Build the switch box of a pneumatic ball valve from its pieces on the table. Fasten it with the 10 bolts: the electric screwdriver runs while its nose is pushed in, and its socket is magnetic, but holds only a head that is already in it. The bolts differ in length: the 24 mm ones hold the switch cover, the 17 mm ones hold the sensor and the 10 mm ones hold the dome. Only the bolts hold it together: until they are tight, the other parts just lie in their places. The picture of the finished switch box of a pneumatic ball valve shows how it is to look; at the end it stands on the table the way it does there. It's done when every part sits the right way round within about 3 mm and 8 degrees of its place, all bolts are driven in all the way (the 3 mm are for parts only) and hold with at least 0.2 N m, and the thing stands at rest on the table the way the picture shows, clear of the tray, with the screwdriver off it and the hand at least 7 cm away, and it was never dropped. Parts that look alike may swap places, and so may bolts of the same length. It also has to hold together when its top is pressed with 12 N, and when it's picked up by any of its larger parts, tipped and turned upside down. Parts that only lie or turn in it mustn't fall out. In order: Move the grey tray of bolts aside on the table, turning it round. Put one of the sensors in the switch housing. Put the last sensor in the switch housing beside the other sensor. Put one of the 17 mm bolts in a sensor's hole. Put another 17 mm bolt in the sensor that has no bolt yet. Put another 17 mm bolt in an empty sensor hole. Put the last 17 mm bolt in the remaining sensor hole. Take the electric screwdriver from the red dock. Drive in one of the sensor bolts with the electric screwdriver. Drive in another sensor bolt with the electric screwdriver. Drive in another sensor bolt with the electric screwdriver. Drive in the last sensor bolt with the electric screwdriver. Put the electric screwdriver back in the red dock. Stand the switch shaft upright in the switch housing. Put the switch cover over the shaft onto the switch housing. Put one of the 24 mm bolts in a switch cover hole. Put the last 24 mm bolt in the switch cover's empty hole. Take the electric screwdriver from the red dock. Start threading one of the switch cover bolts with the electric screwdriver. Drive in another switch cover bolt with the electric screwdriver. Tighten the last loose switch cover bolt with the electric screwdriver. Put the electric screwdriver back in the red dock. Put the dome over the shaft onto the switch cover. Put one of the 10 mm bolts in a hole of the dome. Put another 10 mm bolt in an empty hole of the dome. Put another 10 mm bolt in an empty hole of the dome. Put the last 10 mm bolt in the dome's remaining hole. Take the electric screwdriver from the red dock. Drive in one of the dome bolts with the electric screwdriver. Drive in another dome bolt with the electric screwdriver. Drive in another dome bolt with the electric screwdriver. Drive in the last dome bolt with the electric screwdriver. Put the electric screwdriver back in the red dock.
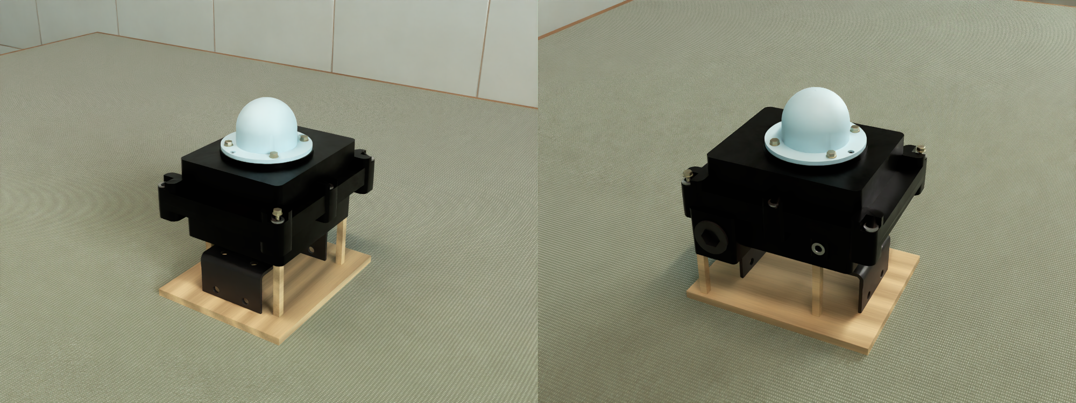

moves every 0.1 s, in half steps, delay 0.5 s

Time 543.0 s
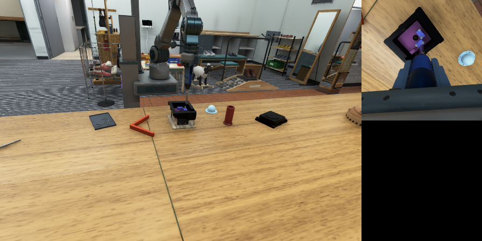C528 R512561466501600502534498594033e498473546

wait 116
R498498502
R496502506
R496504508
R496506508
R496506506
R496508504
R498508504
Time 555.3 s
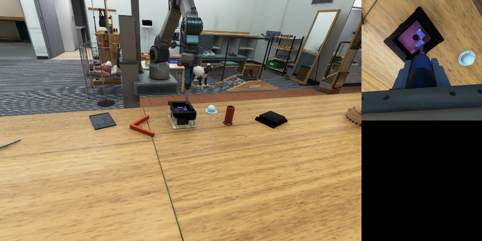C528 R512561467501600502534498594033e498473547

R498508502
R500506500
R500504500
R500504500
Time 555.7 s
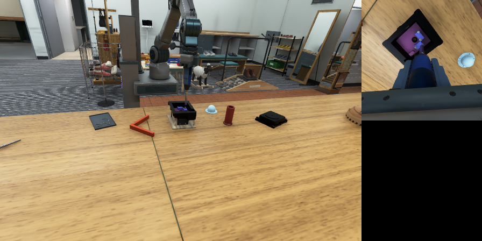C528 R511563468501600502534498594033e497472547

R500504502
R502504502
R504504502
R504506502
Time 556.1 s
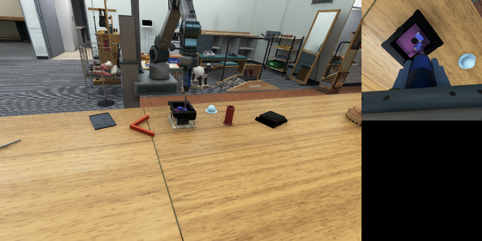C528 R511565468501600502535498594033e498473547

R504508502
hold
hold
R504506500
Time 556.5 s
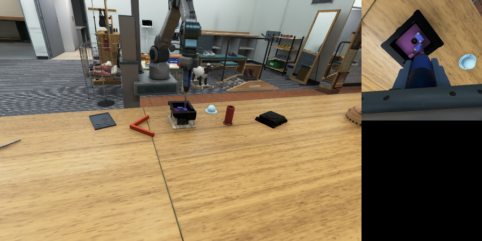C528 R511565468501600501535498594033e498473547

R502506500
hold
R500500502
R500498502
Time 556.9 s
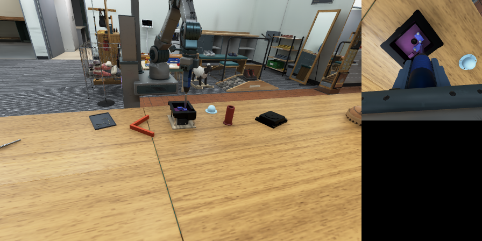C528 R512566468501600502534498594033e498473547

hold
R500498500
hold
hold
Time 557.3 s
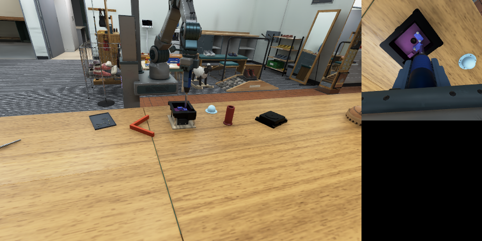C528 R512566468501600501535498594033e498473547

R500500500
hold
hold
hold
